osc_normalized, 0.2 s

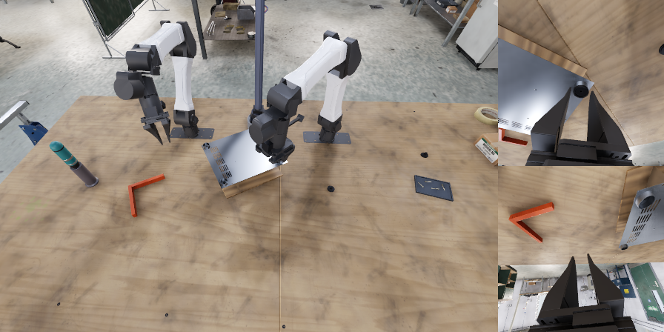R 283 -296 177, 52 24 -82, -42 91 0, 22. L 269 98 104, 6 -6 -100, 70 72 0, 34. Camera 806 51 719, -62 -8 -78, -8 100 -4

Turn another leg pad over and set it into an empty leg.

[0.004, 0.030, 0.005, 0.065, -0.027, -0.032, 0.40, -0.001, 0.008, 0.061, 0.007, 0.004, 0.002, 0.11]
